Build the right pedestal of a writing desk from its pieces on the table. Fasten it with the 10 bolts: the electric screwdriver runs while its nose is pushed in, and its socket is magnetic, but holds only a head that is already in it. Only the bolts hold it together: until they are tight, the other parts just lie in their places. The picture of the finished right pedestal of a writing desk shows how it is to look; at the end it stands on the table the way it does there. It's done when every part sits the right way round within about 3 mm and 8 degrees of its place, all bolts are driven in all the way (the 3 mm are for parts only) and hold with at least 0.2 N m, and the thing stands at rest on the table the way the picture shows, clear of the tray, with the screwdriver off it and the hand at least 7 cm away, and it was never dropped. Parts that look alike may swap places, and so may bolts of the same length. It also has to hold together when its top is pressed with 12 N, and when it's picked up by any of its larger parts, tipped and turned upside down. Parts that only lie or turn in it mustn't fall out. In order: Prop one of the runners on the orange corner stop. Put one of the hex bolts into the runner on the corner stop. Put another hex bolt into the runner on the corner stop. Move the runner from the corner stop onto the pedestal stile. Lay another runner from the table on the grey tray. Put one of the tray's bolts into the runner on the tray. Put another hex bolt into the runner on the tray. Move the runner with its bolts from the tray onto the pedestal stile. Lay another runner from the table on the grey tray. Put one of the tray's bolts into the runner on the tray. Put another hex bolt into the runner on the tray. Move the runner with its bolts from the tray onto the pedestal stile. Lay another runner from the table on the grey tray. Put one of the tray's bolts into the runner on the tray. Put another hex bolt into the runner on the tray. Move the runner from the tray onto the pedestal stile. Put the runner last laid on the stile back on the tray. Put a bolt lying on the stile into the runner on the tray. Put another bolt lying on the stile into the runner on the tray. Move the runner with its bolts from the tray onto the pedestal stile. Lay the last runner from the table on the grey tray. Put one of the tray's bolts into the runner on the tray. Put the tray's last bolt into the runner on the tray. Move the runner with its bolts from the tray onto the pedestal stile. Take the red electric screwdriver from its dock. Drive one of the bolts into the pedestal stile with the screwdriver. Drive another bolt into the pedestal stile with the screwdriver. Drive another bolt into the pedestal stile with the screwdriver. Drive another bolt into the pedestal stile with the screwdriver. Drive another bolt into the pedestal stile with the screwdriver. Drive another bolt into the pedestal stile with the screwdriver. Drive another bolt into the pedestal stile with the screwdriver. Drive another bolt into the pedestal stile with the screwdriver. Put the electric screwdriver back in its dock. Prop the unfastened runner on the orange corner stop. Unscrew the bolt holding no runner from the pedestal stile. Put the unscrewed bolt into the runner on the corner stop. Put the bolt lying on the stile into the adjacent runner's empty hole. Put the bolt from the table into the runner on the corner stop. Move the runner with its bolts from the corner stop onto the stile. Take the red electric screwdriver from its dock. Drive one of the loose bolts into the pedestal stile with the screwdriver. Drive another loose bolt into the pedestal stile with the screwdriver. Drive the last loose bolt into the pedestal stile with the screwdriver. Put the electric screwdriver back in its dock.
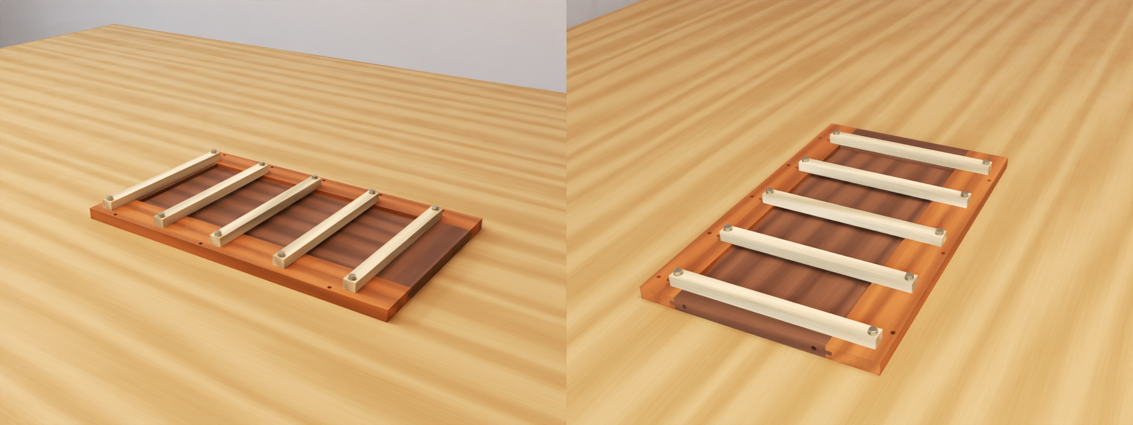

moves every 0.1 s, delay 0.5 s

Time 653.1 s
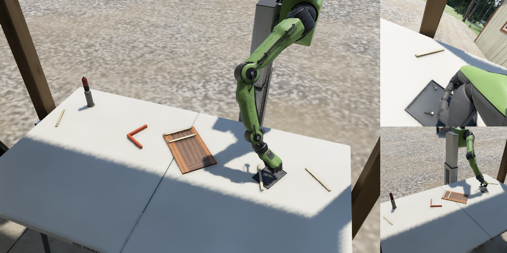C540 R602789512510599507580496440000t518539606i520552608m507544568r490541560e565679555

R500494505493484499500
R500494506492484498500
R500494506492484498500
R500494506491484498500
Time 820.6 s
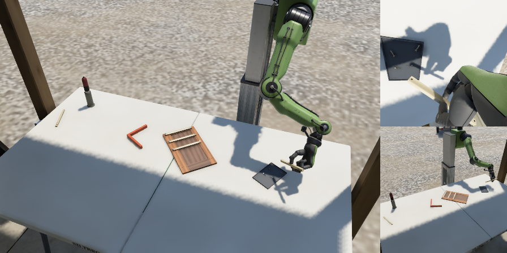C540 R603763494409516461533585459001t518534606i519556608m506544564r490542557e588702560

R497500503 B479501433
R506499498 B482501441
R513497493501498499500 B485501450
R517496490501497498500 B488501463
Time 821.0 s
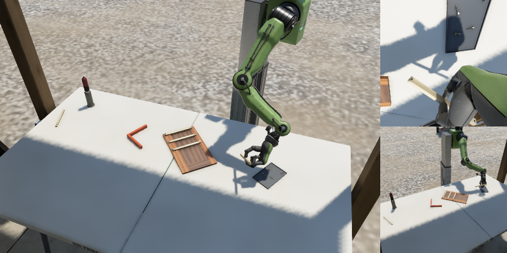C540 R551765511402512486518584449001t518534606i519556608m506544564r490542557e557700577

R522495487502496498500 B493501478
R526493483502495497500
R526493482501495497500
R521495486501496497500
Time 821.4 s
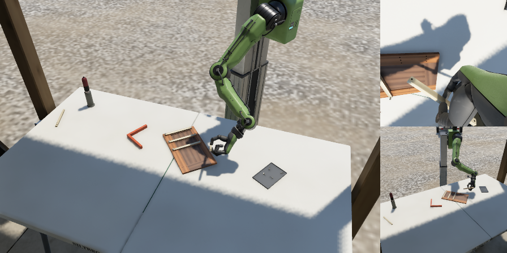C540 R520765531401513503509584447001t518534606i519556608m506544564r490542557e537701595

R512498493501497498500
hold
hold
R500500500
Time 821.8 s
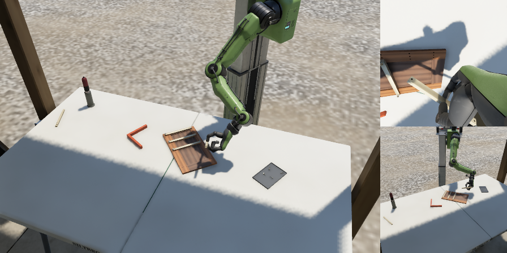C540 R523763529402517501514585449001t518534606i519556608m506544564r490542557e536703596

hold
hold
hold
B500500500
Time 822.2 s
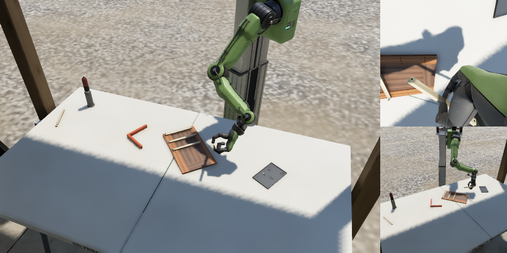C540 R526762527402519498517585450001t518534606i519556608m506544564r490542557e538703595

hold
hold
R502500499499501499500
R506499497497502498500
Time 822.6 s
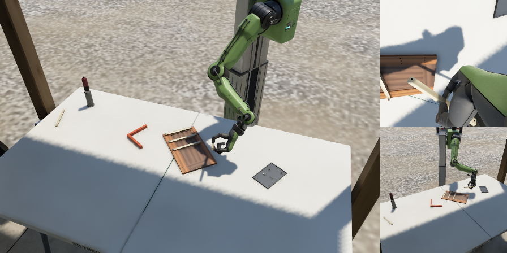C540 R526762527402519498517585450001t518534606i519556608m506544564r490542557e538703595

R510499495494503496500
R515500492491505493500
R519500490488506491500
R521499488487506490500
R522499488488506490500
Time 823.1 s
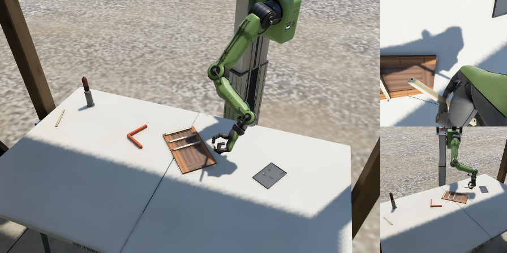C540 R528762527402520499518584448001t518534606i519556608m506544564r490542557e538704595

R523499489488507489500
R523499489487507489500
R523499489487506489500
R523499489488505488500
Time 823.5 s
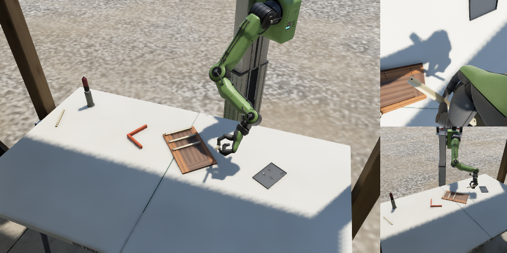C540 R535763522405532503523571434001t518534606i519556608m506544564r490542557e540705594

R523499489488505488500
R523498489488505488500
R523498489488504487500
R523499489489503487500
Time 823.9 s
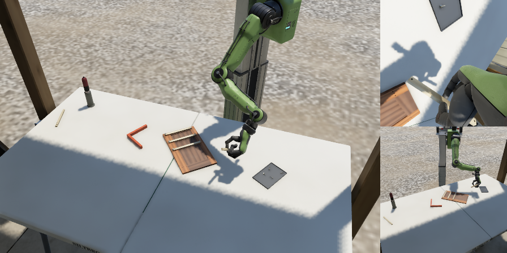C540 R546763517413549505526554419001t518534606i519556608m506544564r490542557e543706592

R523499489489503487500
R523499489489503486500
R523499489490503485500
R523500489490502485500
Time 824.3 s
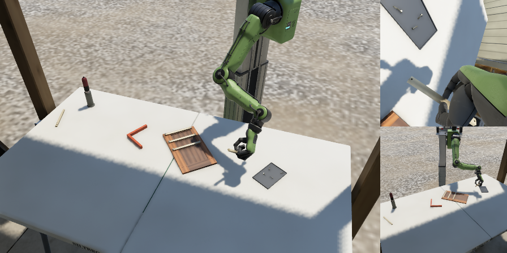C540 R556763512424565500528533410001t518534606i519556608m506544564r490542557e545707592

R522502490491501485500
R521504491492502484500
R520507491492502484500
R519509491493502483500
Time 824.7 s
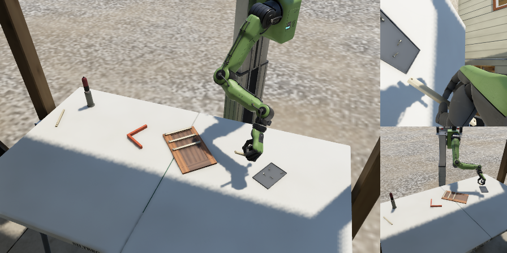C540 R567763507439579492528512405001t518534606i519556608m506544564r490542557e546708592

R519511491494503483500
R519513491496504483500
R518515491497505484500
R516520492498507484500
